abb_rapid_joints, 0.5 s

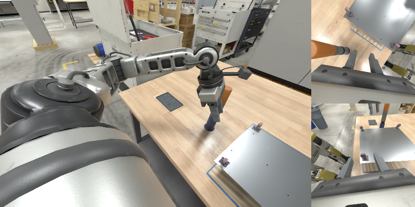R joints 2 58 -9 116 115 -69 101, 346 -173 163, 3 89 -45, 99 5 16, 61. L joints 59 58 -54 114 -95 79 -18, 440 181 186, 19 -39 -90, -93 -38 -3, 36. Torso joints 391. Base. Head 54 43. Camera 89 67 510, 43 60 -68, 81 -59 0
T_ROB_R: MoveAbsJ [2.3,57.5,-9.0,115.8,115.1,-69.4,101.2], vmax, fine, tool0;
T_ROB_R: g_MoveTo 61.0;
T_ROB_L: MoveAbsJ [59.1,57.7,-54.2,113.9,-94.9,79.1,-18.4], vmax, fine, tool0;
T_ROB_L: g_MoveTo 36.4;
Set_torso [391.2];
Set_base [0.0,0.0,0.0];
Set_head [53.9,42.6];

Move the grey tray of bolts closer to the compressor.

T_ROB_L: MoveAbsJ [61.7,63.2,-53.7,100.7,-90.5,89.0,-43.3], vmax, fine, tool0;
T_ROB_L: g_MoveTo 69.4;
Set_base [0.1,0.1,0.0];
